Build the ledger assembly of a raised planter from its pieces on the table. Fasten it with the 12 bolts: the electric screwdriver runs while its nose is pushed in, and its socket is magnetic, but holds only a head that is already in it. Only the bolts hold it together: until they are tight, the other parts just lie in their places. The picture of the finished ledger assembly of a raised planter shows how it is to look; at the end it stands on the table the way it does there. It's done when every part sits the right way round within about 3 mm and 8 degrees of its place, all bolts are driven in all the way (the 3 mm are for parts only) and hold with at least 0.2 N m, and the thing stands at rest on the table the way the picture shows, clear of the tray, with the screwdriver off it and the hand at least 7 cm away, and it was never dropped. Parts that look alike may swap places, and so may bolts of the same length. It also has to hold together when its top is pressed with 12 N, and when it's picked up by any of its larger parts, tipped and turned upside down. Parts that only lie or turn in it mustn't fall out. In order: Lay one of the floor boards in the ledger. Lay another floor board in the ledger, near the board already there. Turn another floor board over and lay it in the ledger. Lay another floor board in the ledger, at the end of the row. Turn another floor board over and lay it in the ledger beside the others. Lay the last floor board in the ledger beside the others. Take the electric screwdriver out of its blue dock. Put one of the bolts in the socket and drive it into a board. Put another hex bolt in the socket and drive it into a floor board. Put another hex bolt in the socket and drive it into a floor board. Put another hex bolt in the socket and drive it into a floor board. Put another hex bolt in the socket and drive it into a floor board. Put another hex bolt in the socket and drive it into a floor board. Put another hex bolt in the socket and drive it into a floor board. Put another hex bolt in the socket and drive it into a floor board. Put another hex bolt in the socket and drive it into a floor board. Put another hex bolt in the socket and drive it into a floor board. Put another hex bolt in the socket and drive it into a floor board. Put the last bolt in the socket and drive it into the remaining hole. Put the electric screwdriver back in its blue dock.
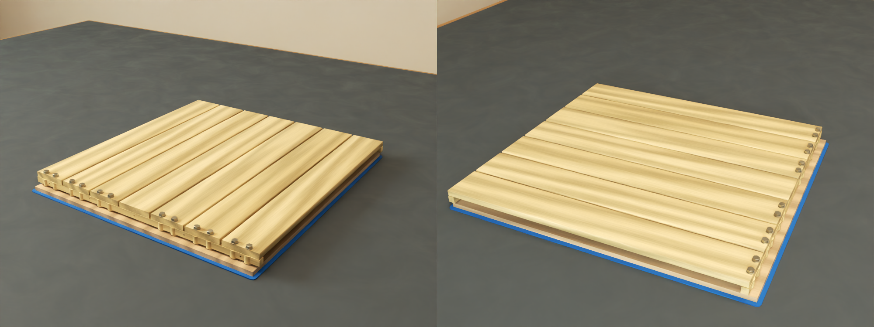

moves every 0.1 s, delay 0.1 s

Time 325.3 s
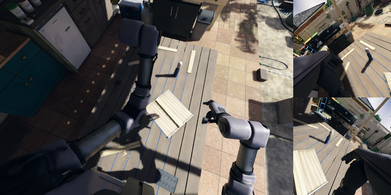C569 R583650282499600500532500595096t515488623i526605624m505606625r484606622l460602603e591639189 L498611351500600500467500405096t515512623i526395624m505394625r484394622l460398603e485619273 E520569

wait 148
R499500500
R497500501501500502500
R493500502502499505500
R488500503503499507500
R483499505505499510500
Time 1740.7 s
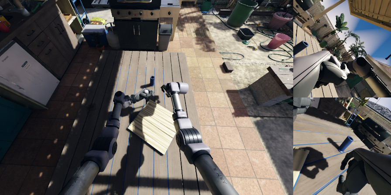C559 R538685369499600500454499589006t515532608i522561609m505544574r489540566l473538559e545625269 L513652342591490461461508408000t535437603i521463569m505464568r489467563l474467557e451633262 E500560

L499504498i497492487m505493490r503488492l502491492
Li497492487m505493490r503488492l502491492
Li497492487m505493490r503488492l502491492
L499503498i497492487m505493490r503488492l502491492
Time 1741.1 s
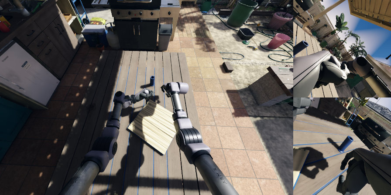C559 R538685369499600500454499589006t515532608i522561609m505544574r489540566l473538559e545625269 L513652342591490461461508408000t535437603i521463569m505464568r489468563l474467557e451633262 E500560

Li497492487m505493490r503488492l502491492
L499504498i497492487m505493490r503488492l502491492
Li497492487m505493490r503488492l502491492
Li497492487m505493490r503488492l502491492
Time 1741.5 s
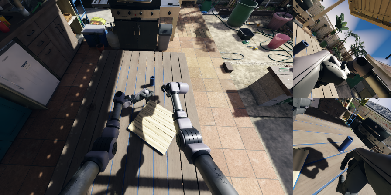C559 R538685369499600500454499589006t515532608i522561609m505544574r489540566l473538559e545625269 L513652342591490461461508408000t535437603i521463569m505464568r489468563l474467557e451633262 E500560

Li497492487m505493490r503488492l502491492
Li497492487m505493490r503488492l502491492
Li497492487m505493490r503488492l502491492
Li497492487m505493490r503488492l502491492
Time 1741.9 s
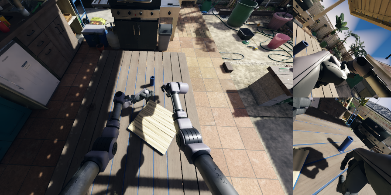C559 R538685369499600500454499589006t515532608i522561609m505544574r489540566l473538559e545625269 L513652342591490461461508408000t535437603i521463569m505464568r489468563l474467557e451633262 E500560

Li497492487m505493490r503488492l502491492
Li497492487m505493490r503488492l502491492
L499504499i497492487m505493490r503488492l502491492
Li497492487m505493490r503488492l502491492
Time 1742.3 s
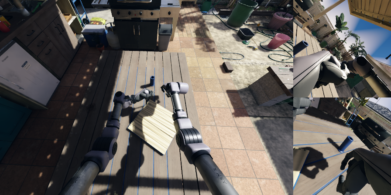C559 R538685369499600500454499589006t515532608i522561609m505544574r489540566l473538559e545625269 L513652342591490461461508408000t535437603i521463569m505464568r489468563l474467557e451633262 E500560

Li497492487m505493490r503488492l502491492
Li497492487m505493490r503488492l502491492
Li497492487m505493490r503488492l502491492
Li497492487m505493490r503488492l502491492
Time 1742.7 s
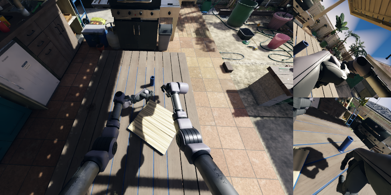C559 R538685369499600500454499589006t515532608i522561609m505544574r489540566l473538559e545625269 L513652342591490461461508408000t535437603i521463569m505464568r489468563l474467557e451633262 E500560

L499504498i497492487m505493490r503488492l502491492
Li497492487m505493490r503488492l502491492
Li497492487m505493490r503488492l502491492
Li497492487m505493490r503488492l502491493
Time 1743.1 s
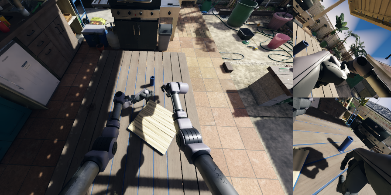C559 R538685369499600500454499589006t515532608i522561609m505544574r489540566l473538559e545625269 L513652342591490461461508408000t535437603i521463569m505464568r489468563l474467557e451633262 E500560

Li497492488m505493490r503488492l502491493
L499504499i497492487m505493490r503488492l502491492
Li497492487m505493490r503488492l502491492
Li497492487m505493490r503488492l502491492
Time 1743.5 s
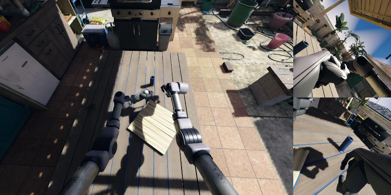C559 R538685369499600500454499589006t515532608i522561609m505544574r489540566l473538559e545625269 L513653342591490461461508408000t535437603i521463569m505464568r489468563l474467557e451633263 E500560

Li497492487m505493490r503488492l502491492
L499504498i497492487m505493490r503488492l502491492
Li497492487m505493490r503488492l502491492
Li497492487m505493490r503488492l502491492
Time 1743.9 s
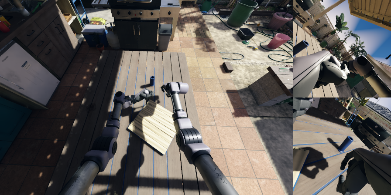C559 R538685369499600500454499589006t515532608i522561609m505544574r489540566l473538559e545625269 L513653342591490461461508408000t535437603i521463569m505464568r489468563l474467557e451633263 E500560

Li497492487m505493490r503488492l502491492
Li497492487m505493490r503488492l502491492
Li497492487m505493490r503488492l502491492
Li497492487m505493490r503488492l502491492
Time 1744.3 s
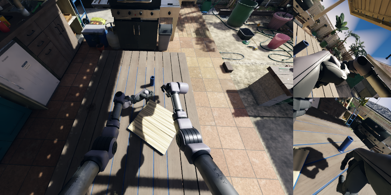C559 R538685369499600500454499589006t515532608i522561609m505544574r489540566l473538559e545625269 L513653342591490461461508408000t535437603i521463569m505464568r489468563l474467557e451633263 E500560

L499504498i497493487m505493489r503488492l502491492
Li497492487m505493489r503488492l502491492
Li497492487m505493489r503488492l502491492
Li497492487m505493490r503488492l502491492
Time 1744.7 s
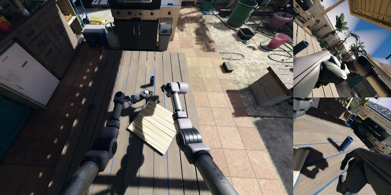C559 R538685369499600500454499589006t515532608i522561609m505544574r489540566l473538559e545625269 L513653342591490461461508408000t535437603i521463569m505464568r489467563l474467557e451633263 E500560

Li497492487m505493490r503488492l502491492
Li497492487m505493490r503488492l502491492
Li497492487m505493490r503488492l502491492
Li497492487m505493490r503488492l502491492
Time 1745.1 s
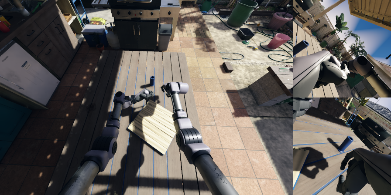C559 R538685369499600500454499589006t515532608i522561609m505544574r489540566l473538559e545625269 L513653342591490461461508408000t535437603i521463569m505464568r489468563l474467557e451633263 E500560

Li497492487m505493490r503488492l502491492
Li497492487m505493490r503488492l502491492
Li497492487m505493490r503488492l502491492
Li497492487m505493490r503488492l502491492
Li497492487m505493490r503488492l502491492
Li497492487m505493490r503488492l502491492
Li497492487m505493490r503488492l502491492
Li497492487m505493490r503488492l502491492
Li497492487m505492490r503488492l502491492
Li497492487m505492490r503488492l502491492
Li497492487m505492490r503488492l502491492
Li497492487m505493490r503488492l502491492
Li497492487m505493490r503488492l502491492
Li497492487m505493490r503488492l502491492
Li497492487m505493490r503488492l502491492
Li497492487m505493490r503488492l502491492
Li497492487m505493490r503488492l502491492
Li497492487m505493490r503488492l502491492
Li497492487m505493490r503488492l502491492
Li497492487m505493490r503488492l502491492
Li497492487m505493490r503488492l502491492
Li497492487m505493490r503488492l502491492
Li497492487m505493490r503488492l502491492
Li497492487m505493490r503488492l502491492
R500497500 L499500499i497492487m505493490r503488492l502491492e499495502
R500490500e500490500 L499493499i497492487m505493490r503488492l502491492e499488502
R500481500e500482500 L499484499i497492487m505493490r503488492l502491492e499480502
R500477500e500476500 L499475500i497492487m505492490r503488492l502491492e499475501
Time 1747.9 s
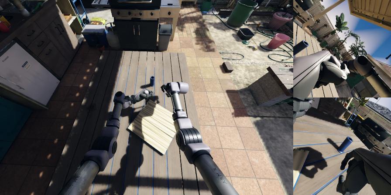C560 R539683367499600500454499589006t515532608i522561609m505544574r489540566l473538559e546622268 L513651339592490461462508408000t535437603i521463569m505464568r489468563l474467557e451629261 E500560

R500475500e500474500 L500474500i497492487m505492490r503488492l502491492e500473500
R500480500e500478500 L500480500i497492487m505493490r503488492l502491492e500477501
R500487499e500484500 L500486499i497492487m505493490r503488492l502491492e500483501
R500494500 L500493500i497492487m505493490r503488493l502491492
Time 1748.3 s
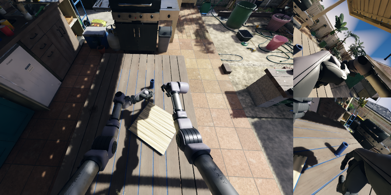C560 R539682369499600500454500589006t515532608i522561609m505544574r489540566l473538559e547622269 L514651340591489461462508408000t535437603i521463569m505464568r489468563l474467557e452629262 E500560

Li497492487m505492490r503488493l502491492
R500500500 Li497492487m505492490r503488492l502491492
Li497492487m505493490r503488492l502491492
Li497492487m505493490r503488492l502491492
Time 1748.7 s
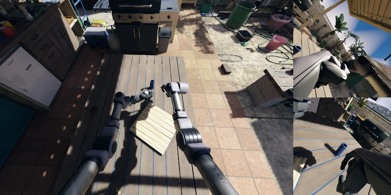C560 R541681368499600500454500589006t515532608i522561609m505544574r489540566l473538559e548621268 L515649340591489461462508408000t535437603i521463569m505464568r489468563l474467557e453628261 E500560

Li497492487m505493490r503488492l502491492
Li497492487m505493490r503488492l502491492
Li497492487m505493490r503488492l502491492
Li497492487m505492490r503488492l502491492
Li497492488m505492490r503488492l502491492
Li497492488m505493490r503488492l502491492
Li497492487m505493490r503488492l502491492
Li497492487m505493490r503488492l502491492
Li497492487m505493490r503488492l502491492
Li497492487m505492490r503488493l502491493
Li497492487m505492490r503488493l502491493
Li497492487m505493490r503488492l502491492
Li497492487m505493490r503488492l502491492
Li497492487m505493490r503488492l502491492
Li497492487m505493490r503488492l502491492
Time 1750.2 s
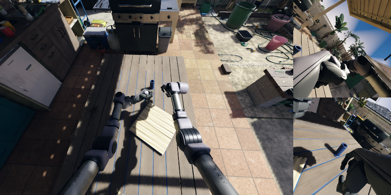C560 R541681368499600500454500589006t515532608i522561609m505544574r489540566l473538559e548621268 L515649340591489461462508408000t535437603i521463569m505464568r489468563l474467557e453628261 E500560

Li497492487m505493490r503488492l502491492
Li497492487m505493490r503488492l502491492
Li497492487m505493490r503488492l502491492
Li497492487m505493490r503488492l502491492
Li497492487m505493490r503488492l502491492
Li497492487m505493490r503488492l502491492
Li497492487m505493490r503488492l502491492
L490495496i497492488m505493490r503488492l502491492
L476489489500499501500i497492488m505493490r503488492l502491492
L465484483500498501500i497492487m505493490r503488492l502491492
L460480479500498500500i497492487m505493490r503488492l502491492
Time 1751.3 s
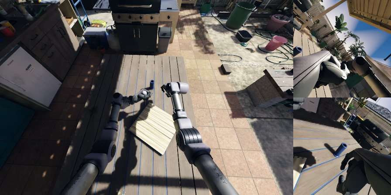C560 R541681368499600500454499589006t515532608i522561609m505544574r489540566l473538559e548621268 L510647338592490462462507408000t535437603i521463569m505464568r489468563l474467557e451633256 E500560

L458476478i497492487m505493490r503488492l502491492
L459476478500499500500i497492488m505493490r503488492l502491492
L462478479500499500500i497492488m505493490r503488492l502491492
L467482481500499499500i497492487m505493490r503488492l502491492
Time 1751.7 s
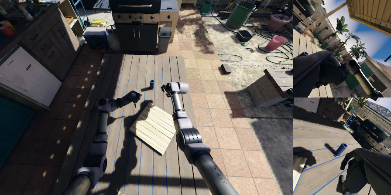C560 R541681368499600500454500589006t515532608i522561609m505544574r489540566l473538559e548621268 L491636327593490465465506406000t535437603i521463569m505464568r489468563l474467557e436643238 E500560

L479489489i497492487m505493490r503488492l502491492
L492495497i497492487m505493490r503488492l502491492
Li497492487m505493490r503488492l502491492
Li497492488m505493490r503488492l502491492
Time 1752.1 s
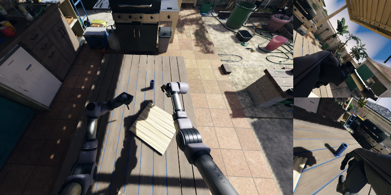C560 R541681368499600500454500589006t515532608i522561609m505544574r489540566l473538559e548621268 L483633323593490466466506406000t535437603i521463569m505464568r489468563l474467557e430643235 E500560

L500500500i497492488m505493490r503488492l502491492
Li497492487m505493490r503488492l502491492
Li497492487m505493490r503488492l502491492 B497501504
Li497492487m505493490r503488492l502491492 B493502511
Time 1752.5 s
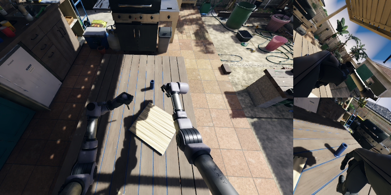C560 R541681368499600500454500589006t515532608i522561609m505544574r489540566l473538559e548621268 L483633323593489466466507406000t535437603i521463569m505464568r489468563l474467557e430643235 E500560

Li497492487m505493490r503488492l502491492 B488503517
L499500499i497492487m505493490r503488492l502491492 B484504523
Li497492488m505493490r503488492l502491492 B480505529
Li497492488m505493490r503488492l502491492 B475506536
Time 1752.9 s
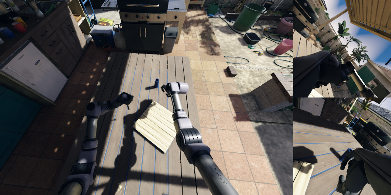C559 R537688367499600500452500588006t515532608i522561609m505544574r489540566l473538559e547627268 L480639321594489467467507406000t535437603i521463569m505464568r489468563l474467557e429650234 E500560

Li497492487m505493490r503488492l502491492 B471507541
Li497492487m505493490r503488492l502491492 B468507547
Li497492487m505493490r503488492l502491492 B465508552
Li497492487m505493490r503488492l502491492 B461509556
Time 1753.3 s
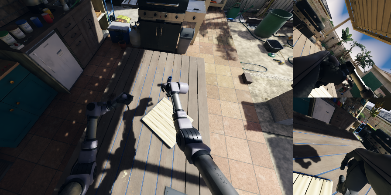C560 R534686365499600500453500588006t515532608i522561609m505544574r489540566l473538559e545626267 L477638320594489467467507406000t535437603i521463569m505464568r489468563l474467557e427648234 E500560

Li497492487m505493490r503488492l502491492 B457510561
Li497492488m505493490r503488493l502491492 B453510567
Li497492488m505493490r503488493l502491492 B451510571
Li497492487m505493490r503488492l502491492 B449510574
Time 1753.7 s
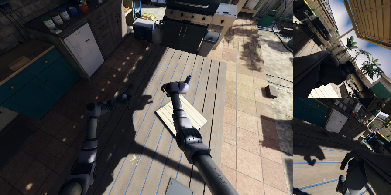C560 R533687364499600500451500587006t515532608i522561609m505544574r489540566l473538559e546627266 L476639317594489469469507405000t535437603i521463569m505464568r489467563l474467557e428649232 E500560

Li497492487m505493490r503488492l502491492 B448510575
Li497492487m505493490r503488492l502491492 B445511579
Li497492487m505493490r503488492l502491492 B444511579
Li497492487m505493490r503488492l502491492 B442512583
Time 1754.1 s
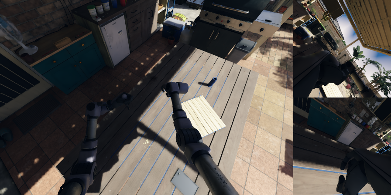C560 R534687364499600500450500587006t515532608i522561609m505544574r489540566l473538559e548627266 L478639317594489469470507405000t535437603i521463569m505464568r489467563l474467557e431649232 E500560

Li497492487m505493490r503488492l502491492 B442511584
Li497492487m505493490r503488492l502491492 B443511582
Li497492487m505493490r503488492l502491492 B442511584
Li497492487m505493490r503488492l502491492 B441512584
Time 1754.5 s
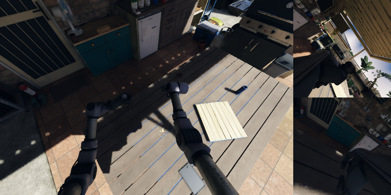C560 R532686366499600500450500587006t515532608i522561609m505544574r489540566l473538559e546625268 L476637318595489469470507405000t535437603i521463569m505464568r489467563l474467557e428648233 E500560

Li497492488m505493490r503488492l502491492 B442512584
Li497492488m505493490r503488492l502491492 B444511581
Li497492487m505493490r503488492l502491492 B445510579
Li497492487m505493490r503488492l502491492 B446511577
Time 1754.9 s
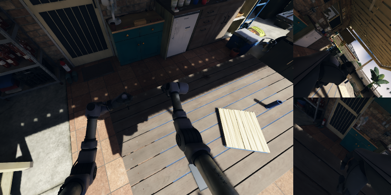C560 R533686366499600500451500587006t515532608i522561609m505544574r489540566l473538559e547625269 L477637320594489469469507405000t535437603i521463569m505464568r489467563l474467557e429648235 E500560

Li497492487m505493490r503488492l502491492 B450511571
Li497492487m505493490r503488492l502491492 B452510569
Li497492487m505493490r503488492l502491492 B454509567
Li497492488m505493490r503488492l502491492 B459509561
